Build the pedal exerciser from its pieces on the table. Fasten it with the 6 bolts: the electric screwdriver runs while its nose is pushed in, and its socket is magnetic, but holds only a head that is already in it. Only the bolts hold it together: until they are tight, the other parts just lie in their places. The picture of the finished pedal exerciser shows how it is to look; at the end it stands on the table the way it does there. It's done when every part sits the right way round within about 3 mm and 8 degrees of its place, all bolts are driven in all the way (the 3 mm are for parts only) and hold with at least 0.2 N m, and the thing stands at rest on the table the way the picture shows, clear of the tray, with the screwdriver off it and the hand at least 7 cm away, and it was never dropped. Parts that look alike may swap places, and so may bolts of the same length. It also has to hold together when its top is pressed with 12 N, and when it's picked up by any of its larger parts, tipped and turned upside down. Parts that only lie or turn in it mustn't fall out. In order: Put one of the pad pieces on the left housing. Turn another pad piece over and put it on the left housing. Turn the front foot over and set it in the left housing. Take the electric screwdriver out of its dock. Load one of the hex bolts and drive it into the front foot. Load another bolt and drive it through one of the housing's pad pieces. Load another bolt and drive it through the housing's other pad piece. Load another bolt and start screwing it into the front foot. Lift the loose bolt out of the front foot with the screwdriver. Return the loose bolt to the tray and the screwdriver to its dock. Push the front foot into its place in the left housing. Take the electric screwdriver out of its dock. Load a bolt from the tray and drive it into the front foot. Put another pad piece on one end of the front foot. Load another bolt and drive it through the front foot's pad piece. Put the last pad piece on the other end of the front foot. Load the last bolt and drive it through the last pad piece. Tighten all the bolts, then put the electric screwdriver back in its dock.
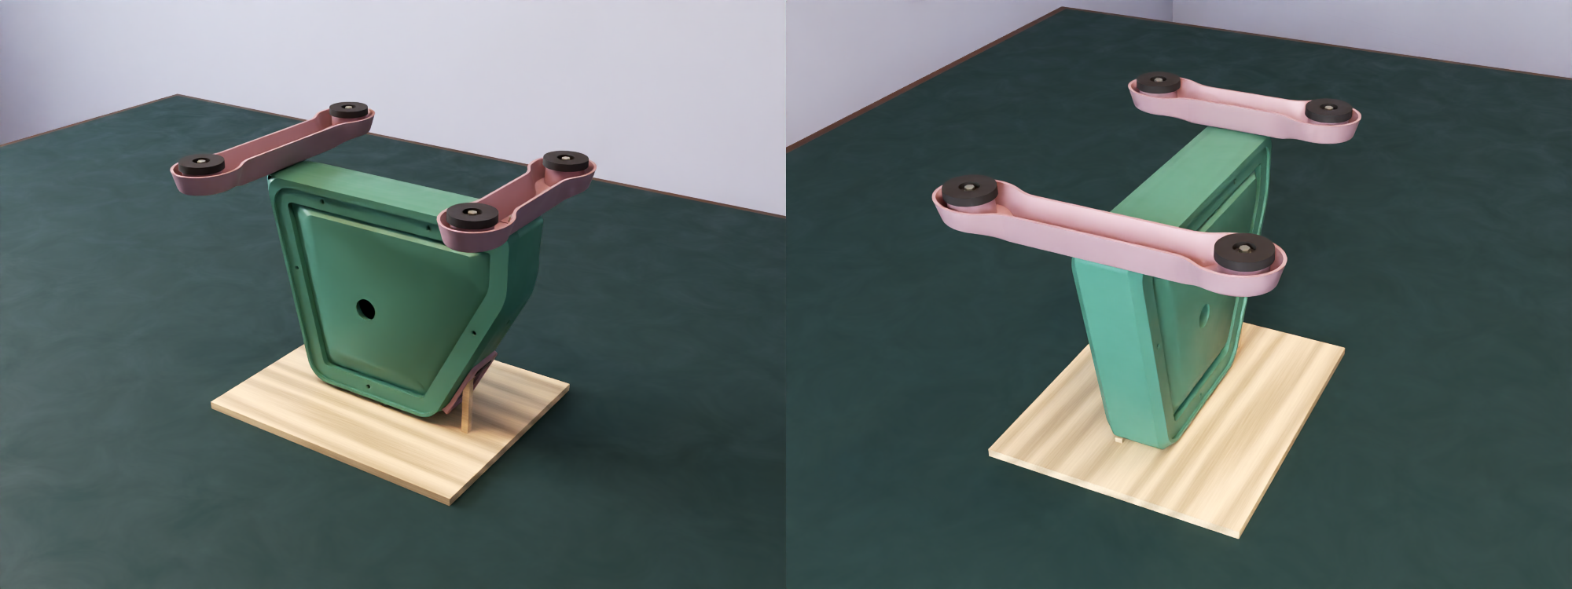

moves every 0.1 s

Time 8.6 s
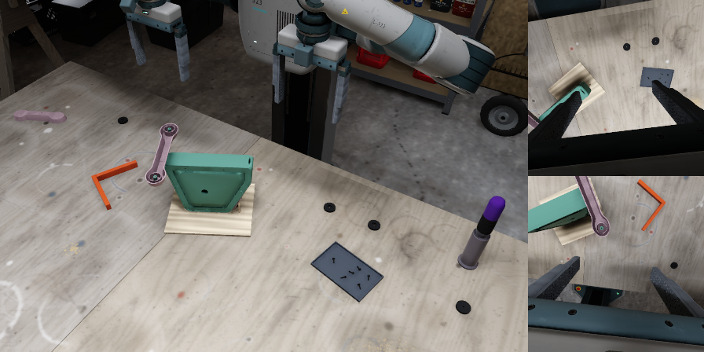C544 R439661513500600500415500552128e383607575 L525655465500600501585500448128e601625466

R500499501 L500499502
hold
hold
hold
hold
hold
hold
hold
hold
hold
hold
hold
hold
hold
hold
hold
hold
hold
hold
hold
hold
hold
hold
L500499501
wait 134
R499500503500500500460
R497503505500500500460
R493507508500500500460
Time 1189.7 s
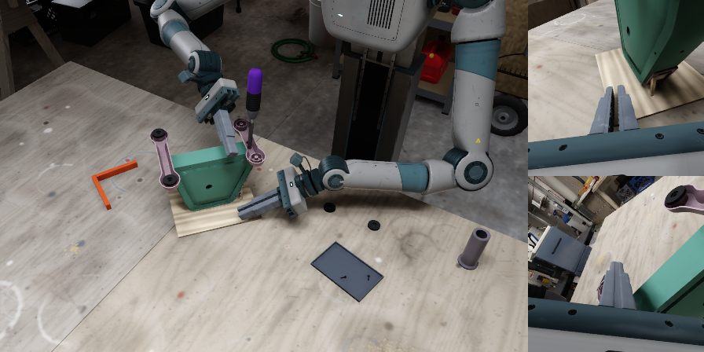C544 R484688465530536411442581514000e430667602 L486738463412546489488501599008e630707475

hold
hold
hold
hold
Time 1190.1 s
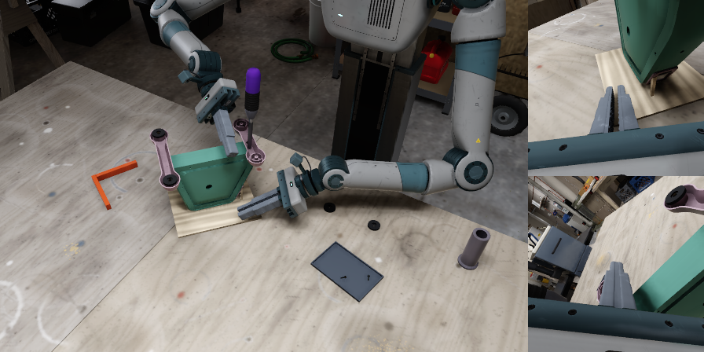C544 R484688465529536411442581514000e430667602 L486738463412546489488501599008e630707475

hold
hold
hold
hold
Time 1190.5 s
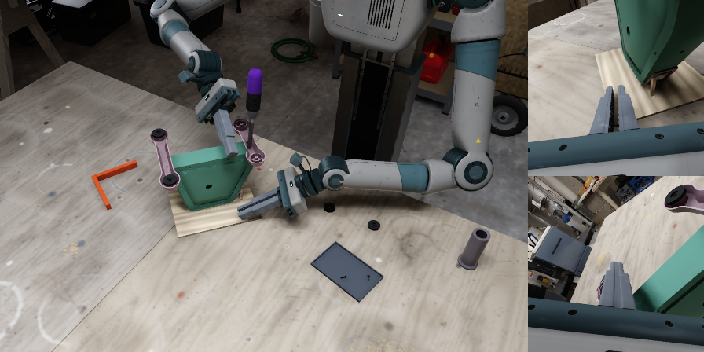C544 R484688465529536411442581514000e430667602 L486738463412546489488501599008e630707475

hold
hold
hold
hold
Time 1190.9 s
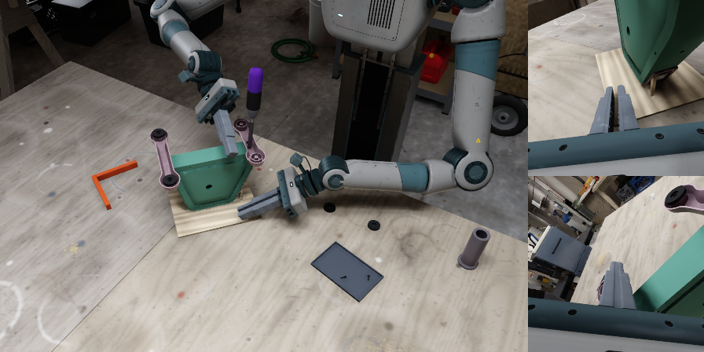C544 R484688465529536411442581514000e430667602 L486738463412546489488501599008e630707475

hold
hold
hold
hold
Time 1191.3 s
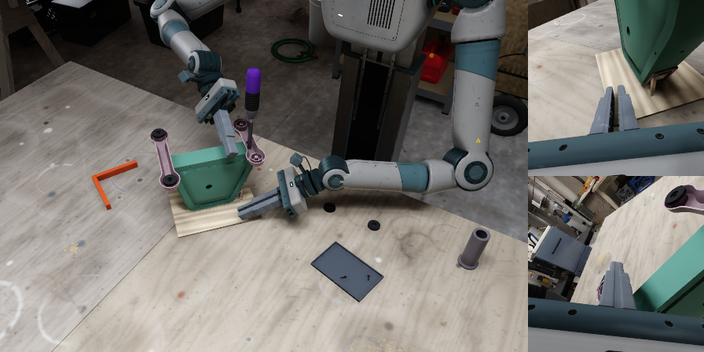C544 R484688465529536411442581514000e430667602 L486738463412546489488501599008e630707475

hold
hold
hold
hold
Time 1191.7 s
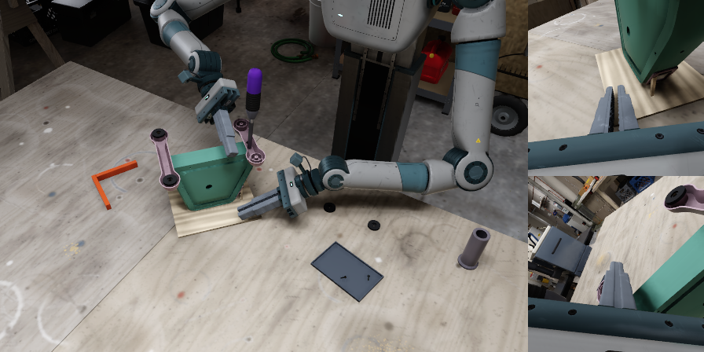C544 R484688465529536411442581514000e430667602 L486738463412546489488501599008e630707475

hold
hold
hold
hold
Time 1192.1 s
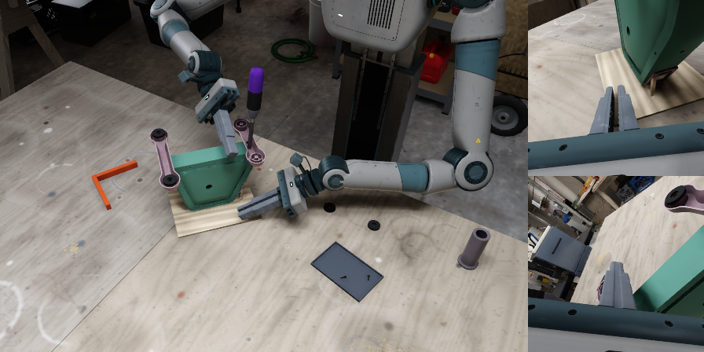C544 R484688465529536411442581514000e430667602 L486738463412546489488501599008e630707475

hold
hold
hold
hold
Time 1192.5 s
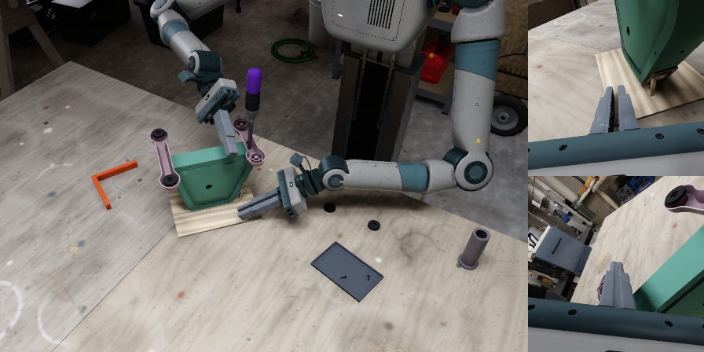C544 R484688465529536411442581514000e430667602 L486738463412546489488501599008e630707475

hold
hold
hold
hold
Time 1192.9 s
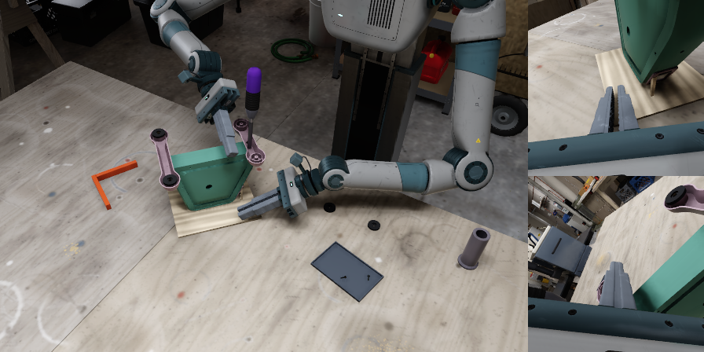C544 R484688465529536411442581514000e430667602 L486738463412546489488501599008e630707475

hold
hold
hold
hold
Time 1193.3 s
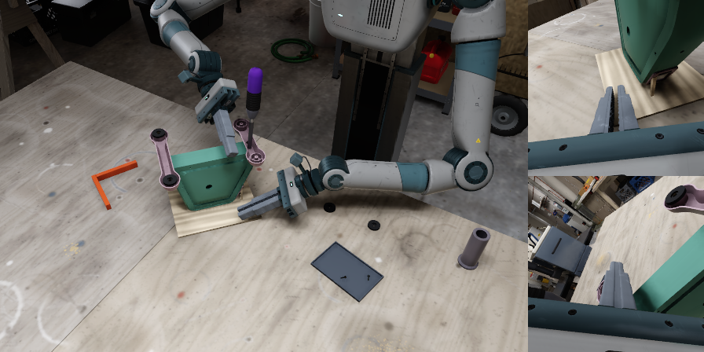C544 R484688465529536411442581514000e430667602 L486738463412546489488501599008e630707475

hold
hold
hold
hold
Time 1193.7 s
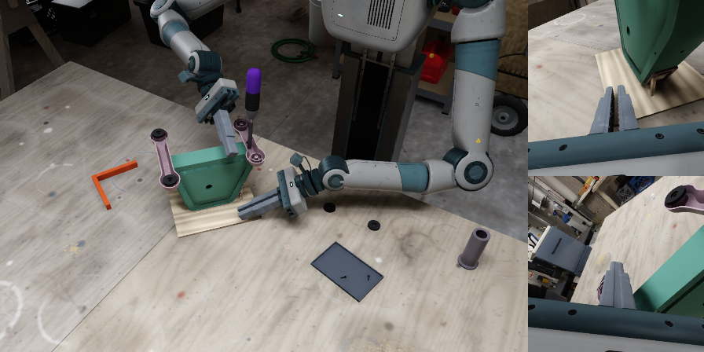C544 R484688465529536411442581514000e430667602 L486738463412546489488501599008e630707475

hold
hold
hold
hold
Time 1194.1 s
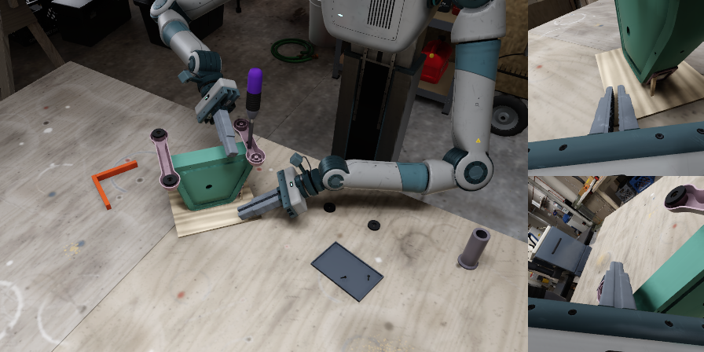C544 R484688465529536411442581514000e430667602 L486738463412546489488501599008e630707475

hold
hold
hold
hold
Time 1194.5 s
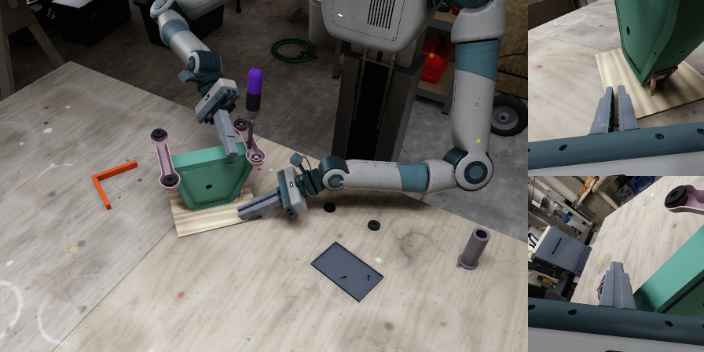C544 R484688465529536411442581514000e430667602 L486738463412546489488501599008e630707475

hold
hold
hold
hold
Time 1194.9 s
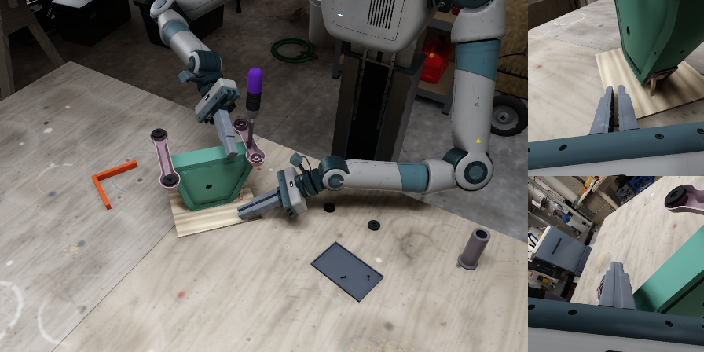C544 R484688465529536411442581514000e430667602 L486738463412546489488501599008e630707475

hold
hold
hold
hold
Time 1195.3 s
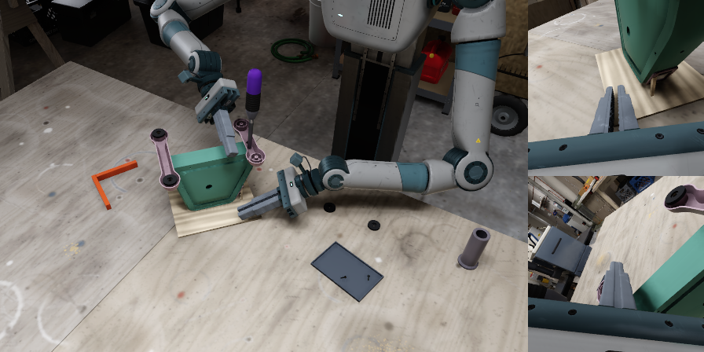C544 R484688465529536411442581514000e430667602 L486738463412546489488501599008e630707475

hold
hold
hold
hold
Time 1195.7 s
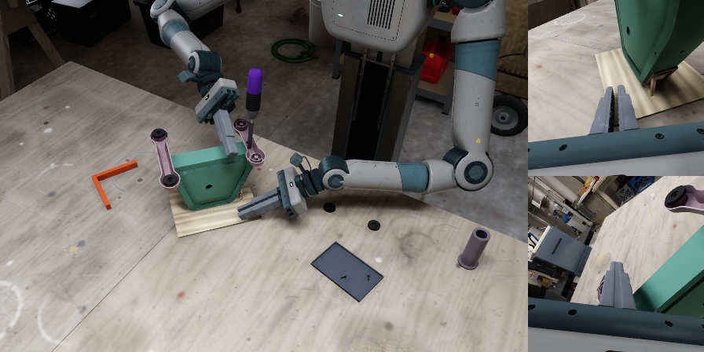C544 R484688465530536411442581514000e430667602 L486738463412546489488501599008e630707475

hold
hold
hold
hold
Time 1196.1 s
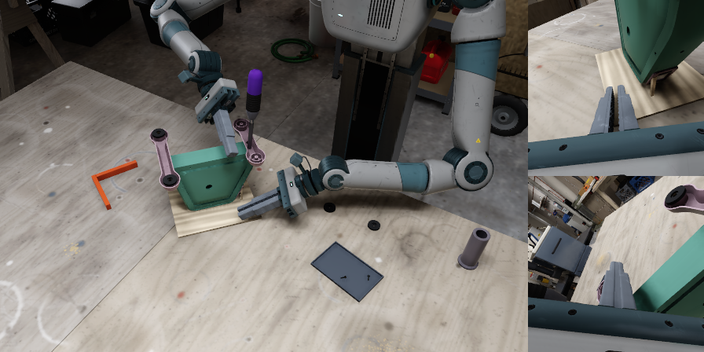C544 R484688465529536411442581514000e430667602 L486738463412546489488501599008e630707475

hold
hold
hold
hold
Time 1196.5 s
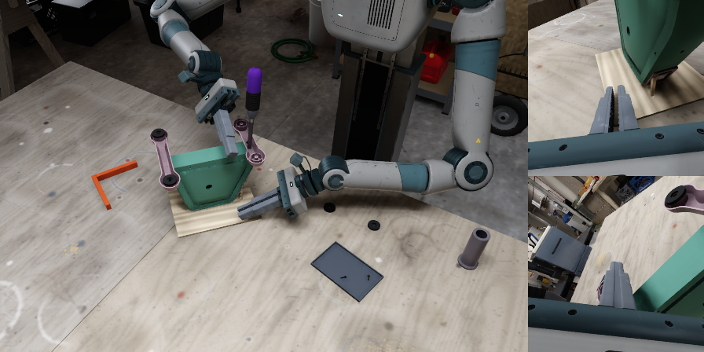C544 R484688465530536411442581514000e430667602 L486738463412546489488501599008e630707475

hold
hold
hold
hold
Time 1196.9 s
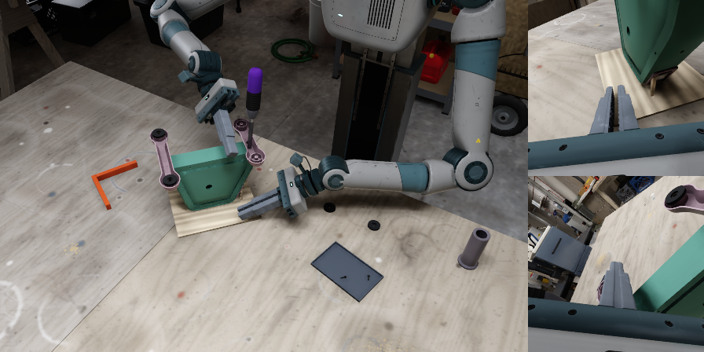C544 R484688465529536411442581514000e430667602 L486738463412546489488501599008e630707475

hold
hold
hold
hold
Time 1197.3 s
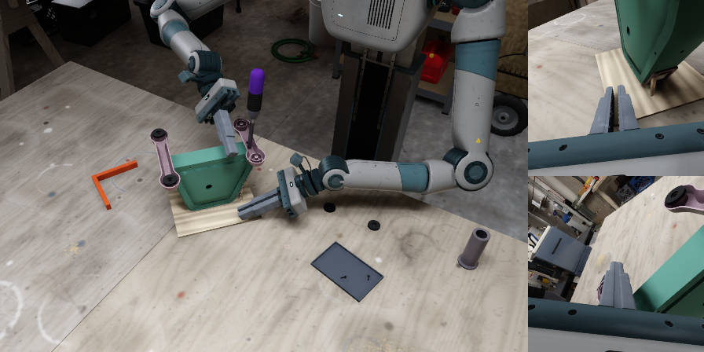C544 R484688465529536411442581514000e430667602 L486738463412546489488501599008e630707475

hold
hold
hold
hold
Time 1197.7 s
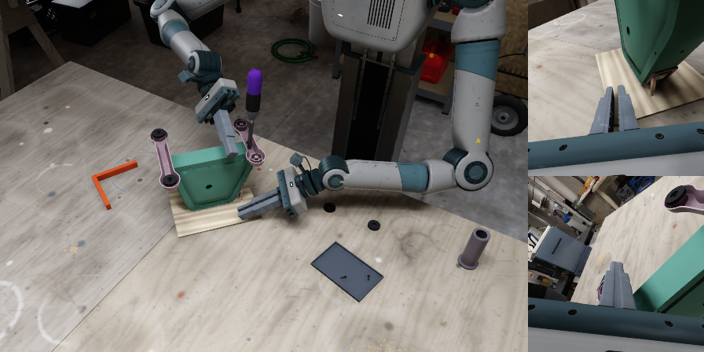C544 R484688465529536411442581514000e430667602 L486738463412546489488501599008e630707475

hold
hold
hold
hold
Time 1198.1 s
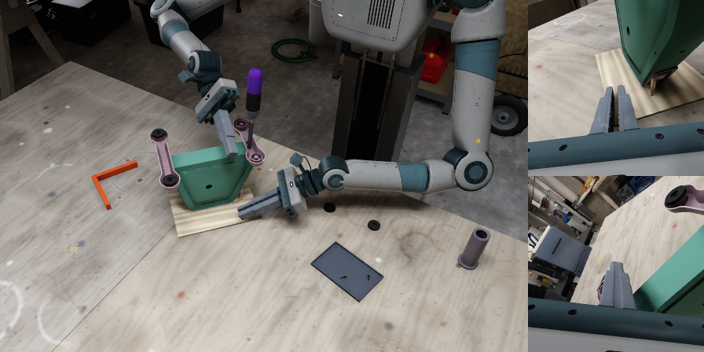C544 R484688465529536411442581514000e430667602 L486738463412546489488501599008e630707475

hold
hold
hold
hold
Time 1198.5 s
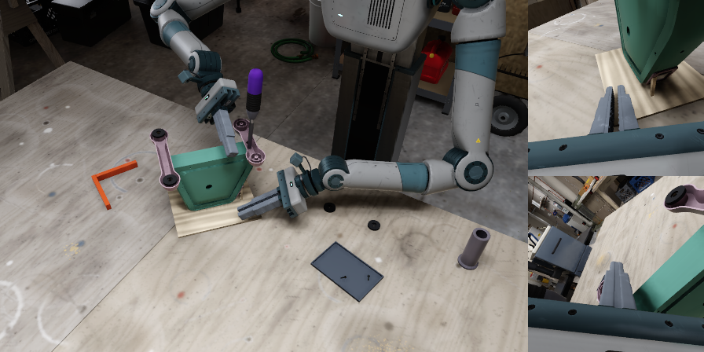C544 R484688465529536411442581514000e430667602 L486738463412546489488501599008e630707475

hold
hold
hold
hold
